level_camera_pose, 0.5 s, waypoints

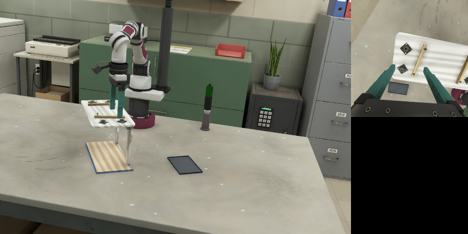R -177 439 1326, -1 100 0, -44 -1 90, 79. Camera 669, 3 32 95, 100 -9 0
R456610581499600500456499590079

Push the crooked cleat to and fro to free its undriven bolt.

R462612584499600501454499589079
